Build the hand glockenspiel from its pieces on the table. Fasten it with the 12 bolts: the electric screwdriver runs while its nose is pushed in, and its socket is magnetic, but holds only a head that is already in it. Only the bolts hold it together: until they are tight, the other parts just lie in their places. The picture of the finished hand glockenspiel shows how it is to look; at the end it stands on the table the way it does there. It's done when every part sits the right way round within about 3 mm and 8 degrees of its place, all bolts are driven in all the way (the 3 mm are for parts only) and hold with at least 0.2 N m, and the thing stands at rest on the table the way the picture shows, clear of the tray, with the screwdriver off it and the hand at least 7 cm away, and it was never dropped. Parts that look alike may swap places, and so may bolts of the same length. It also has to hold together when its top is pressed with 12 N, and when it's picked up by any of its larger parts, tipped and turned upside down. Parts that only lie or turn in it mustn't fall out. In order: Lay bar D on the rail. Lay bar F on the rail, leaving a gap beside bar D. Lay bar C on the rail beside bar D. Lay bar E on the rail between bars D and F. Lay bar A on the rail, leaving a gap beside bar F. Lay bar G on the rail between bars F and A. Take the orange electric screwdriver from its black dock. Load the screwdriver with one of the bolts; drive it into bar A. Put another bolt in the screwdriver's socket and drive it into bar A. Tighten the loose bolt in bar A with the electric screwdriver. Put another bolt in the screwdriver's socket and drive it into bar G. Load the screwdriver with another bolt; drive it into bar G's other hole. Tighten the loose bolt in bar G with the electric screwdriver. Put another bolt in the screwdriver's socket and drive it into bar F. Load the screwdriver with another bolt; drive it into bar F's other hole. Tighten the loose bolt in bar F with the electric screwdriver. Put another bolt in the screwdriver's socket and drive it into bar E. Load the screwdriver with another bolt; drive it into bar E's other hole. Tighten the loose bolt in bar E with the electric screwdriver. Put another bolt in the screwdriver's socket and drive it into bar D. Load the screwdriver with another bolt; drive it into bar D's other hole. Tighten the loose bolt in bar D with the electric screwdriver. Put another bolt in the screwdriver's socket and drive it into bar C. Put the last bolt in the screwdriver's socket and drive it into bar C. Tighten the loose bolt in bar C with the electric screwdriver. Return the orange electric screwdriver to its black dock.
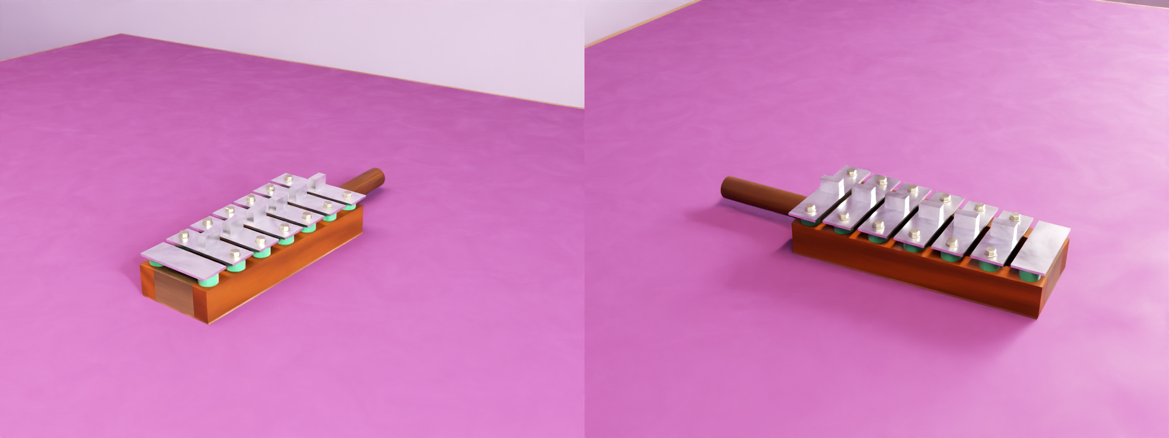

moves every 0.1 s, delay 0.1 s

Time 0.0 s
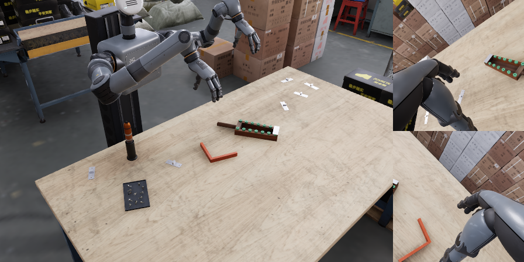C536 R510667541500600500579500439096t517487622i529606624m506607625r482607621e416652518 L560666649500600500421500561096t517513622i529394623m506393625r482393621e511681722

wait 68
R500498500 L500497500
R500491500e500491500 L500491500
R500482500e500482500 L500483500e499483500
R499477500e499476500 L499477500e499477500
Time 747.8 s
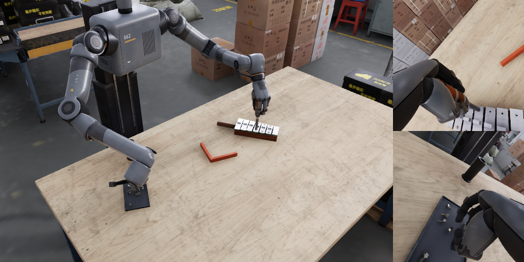C536 R440745479498600503485497599003t517533607i525560609m506544575r487540567e385670507 L570710573498600502468497595020t517473623i525438624m506434624r486457556e516675669

L501500500i500512496
L500500502i500512496m499517493
Li500512496
L498500502i500512496
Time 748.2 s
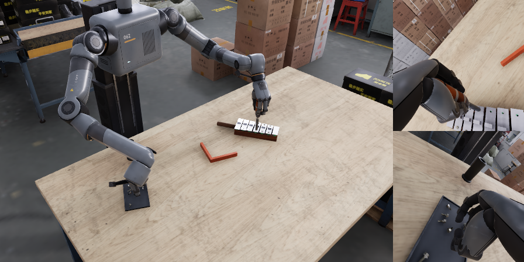C536 R440745479498600503485497599003t517533607i525560609m506544575r487540567e385670507 L570710573498600502468498595020t517473623i525438624m506434624r486457556e516675669

Li500512496
L498500500i500512496
L498500499i500512496
L498500498i500512496
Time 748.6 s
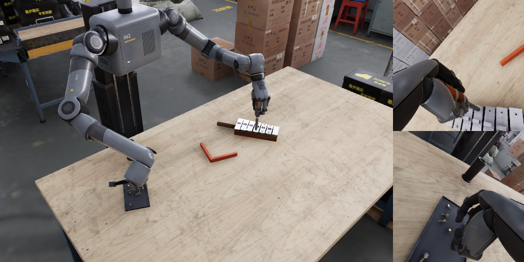C536 R440745479498600503485497599003t517533607i525560609m506544575r487540567e385670507 L569710573498600502468498595020t517473623i525438624m506434624r486457556e516676670

L500499498i500512496
L501499498i500512496
L502499499i500512496
L502499500i500512496m499517493
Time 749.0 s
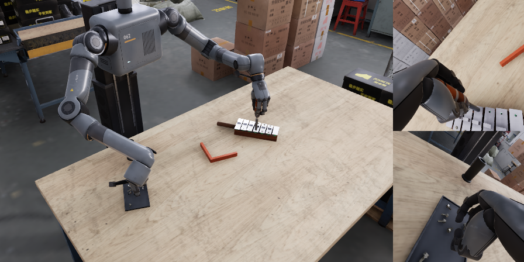C536 R440745479498600503485497599003t517533607i525560609m506544575r487540567e385670507 L569710573498600502468497595020t517473623i525438624m506434624r486457556e516676669

L501500501i500512496m499517493
L499500501i500512496m499517493
L499501501i500512496m499517493
L500502500i500512496
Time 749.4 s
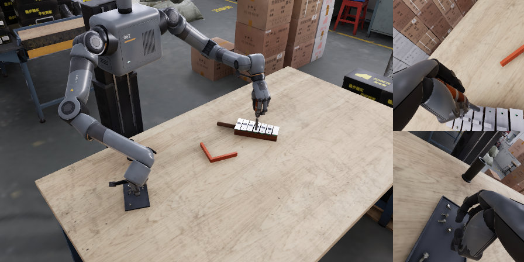C536 R440745479498600503485497599003t517533607i525560609m506544575r487540567e385670507 L569711573498600502468497595020t517473623i525438624m506434624r486457556e516676669

L500503500i500512496m499517493
L500504500i500512496m499517493
Li500512496m499517493
L500505501i500512496m499517493
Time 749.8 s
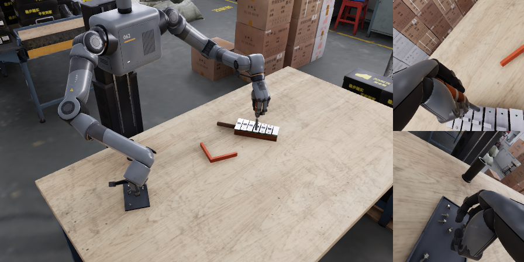C536 R440745479498600503485497599003t517533607i525560609m506544575r487540567e385670507 L569711573498600502468498595020t517473623i525438624m506434624r486457556e516676669

Li500512496m499517493
Li500512496m499517493
Li500512496
Li500512496
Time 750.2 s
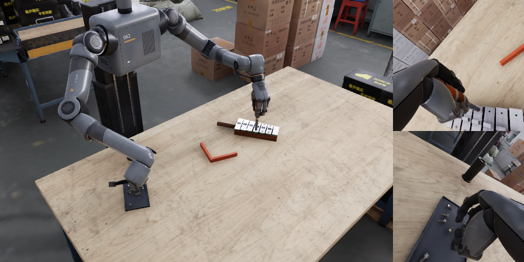C536 R440745479498600503485497599003t517533607i525560609m506544575r487540567e385670507 L569711573498600502468498595020t517473623i525438624m506434624r486457556e516676669

Li500512496
Li500512496
Li500512496
Li500512496
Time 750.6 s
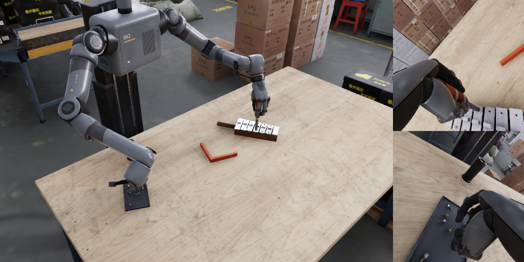C536 R440745479498600503485497599003t517533607i525560609m506544575r487540567e385670507 L569711573498600502468498595020t517473623i525438624m506434624r486457556e516676669

L500504500i500512496
L500506500i500512496
L500507500i500512496m499517493
L500507500i500512496m499517493
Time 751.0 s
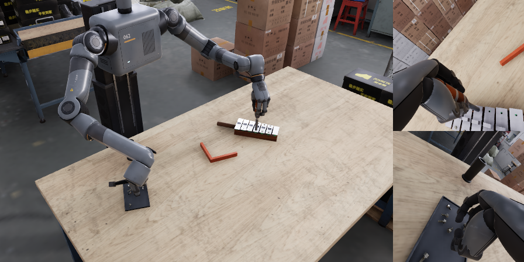C536 R440745479498600503485497599003t517533607i525560609m506544575r487540567e385670507 L569712573498600502468498595020t517473623i525438624m506434624r486457556e516676669

L500507500i500512496m499517493
Li500512496m499517493
Li500512496m499517493
L501506501i500512496m499517493
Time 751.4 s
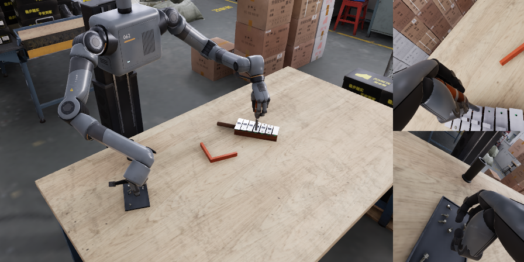C536 R440745479498600503485497599003t517533607i525560609m506544575r487540567e385670507 L569712573499600502468498595020t517473623i525438624m506434624r486457556e516676669

Li500512496m499517493
L500506501i500512496m499517493
Li500512496m499517493
Li500512496m499517493
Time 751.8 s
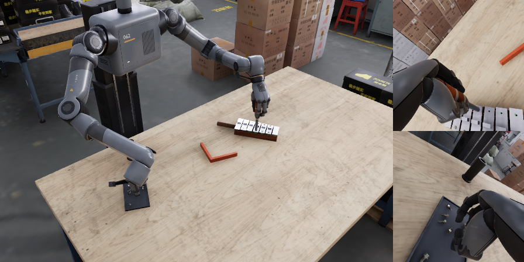C536 R440745479498600503485497599003t517533607i525560609m506544575r487540567e385670507 L569713573498600502468498595020t517472623i525438624m506434624r486457556e515676669

L500507500i500512496m499517493
Lt500469487i500513495m499517493
Lt494470488i500514495
L502505503t494479491i499512496m500516494
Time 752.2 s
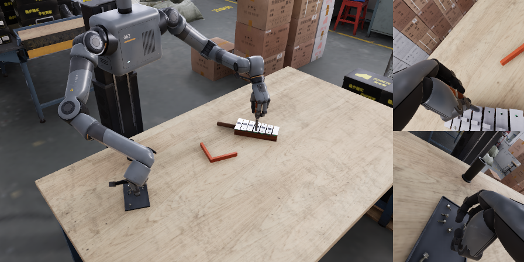C536 R440745479498600503485497599003t517533607i525560609m506544575r487540567e385670507 L569713572498600501467498594000t528455618i524445622m506438623r486458556e515677669

L503506504t493487494m500515494
Lt494484493i499511496
R502500500 L503506504i499511496m500516494
L503507504t494482492
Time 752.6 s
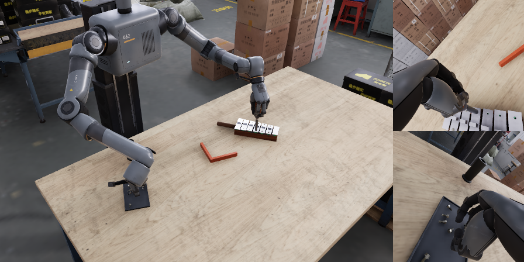C536 R440745479499600503485497599003t517533607i525560609m506544575r487540567e385670507 L569713572497600500468499595000t528457619i524446623m506438623r486457556e515677669

Lt494481491i499512495
R501500501 Lm500517493
Lt495480491
hold
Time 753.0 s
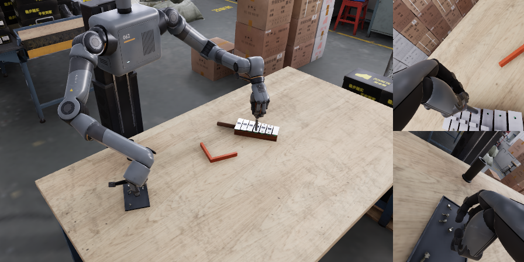C536 R440745479499600503485497599003t517533607i525560609m506544575r487540567e385670507 L569713572497600500468499595000t527457619i524447623m506438624r486457556e515677669

hold
Li499512495e502497502
hold
hold
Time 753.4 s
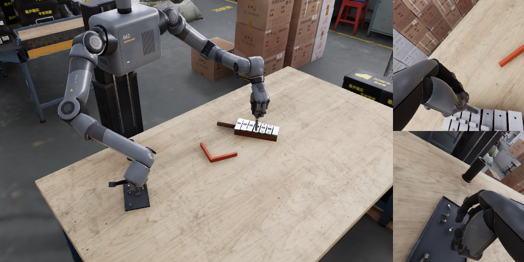C536 R440745479499600503485497599003t517533607i525560609m506544575r487540567e385670507 L569713572497600500468499595000t528457620i524446623m506438624r486457556e516676669

hold
hold
hold
L503506504
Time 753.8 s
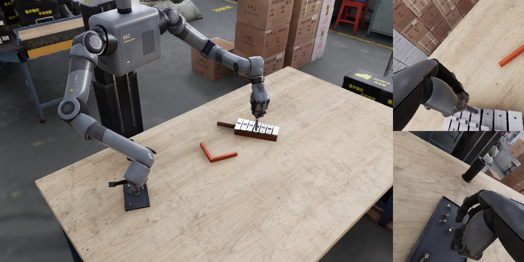C536 R440745479499600503485497599003t517533607i525560609m506544575r487540567e385670507 L569713572497600500468499595000t528457620i524447623m506438624r486457556e516676669

Lt495479490
hold
hold
hold
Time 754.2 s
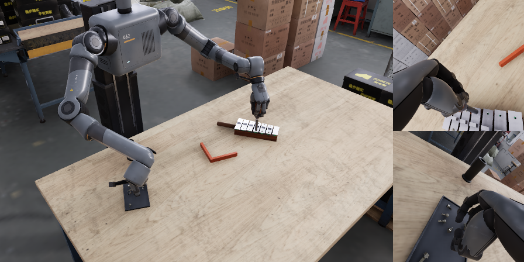C536 R440745479499600503485497599003t517533607i525560609m506544575r487540567e385670507 L569713572497600500468499595000t528457620i524447623m506438624r486457556e516676669

hold
hold
hold
hold
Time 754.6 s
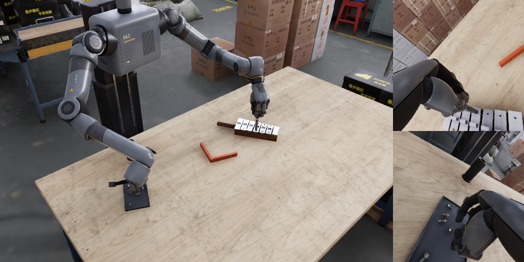C536 R440745479499600503485497599003t517533607i525560609m506544575r487540567e385670507 L569713572497600500468499595000t528457620i524447623m506438624r486457556e516676669

hold
hold
hold
hold
